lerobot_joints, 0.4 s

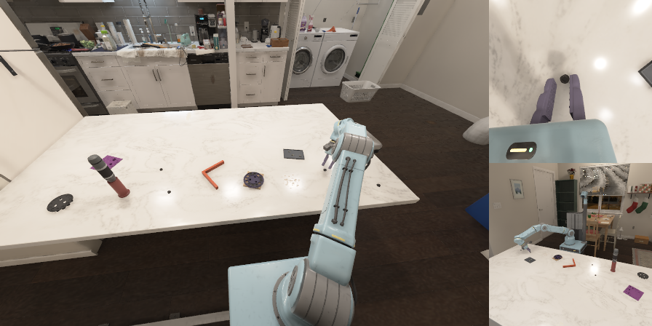R joints 33 65 0 49 -34 120 -29, 571 -307 796, -36 38 -85, 73 69 0, 23. Torso joints 406. Base. Camera 21 175 1397, 71 -8 -70, -12 -99 0
{"j1.pos": 33.3, "j2.pos": 64.8, "j3.pos": 0.1, "j4.pos": 49.1, "j5.pos": -34.0, "j6.pos": 120.2, "j7.pos": -28.8, "grip.pos": 31, "t1.pos": 406.0, "forward.pos": 0.0, "left.pos": 0.0, "turn_left.pos": 0.0}

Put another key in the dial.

{"j1.pos": 31.5, "j2.pos": 64.6, "j3.pos": 0.6, "j4.pos": 50.9, "j5.pos": -40.6, "j6.pos": 119.1, "j7.pos": -39.7, "grip.pos": 31, "t1.pos": 405.9, "forward.pos": 0.0, "left.pos": 0.0, "turn_left.pos": 0.0}
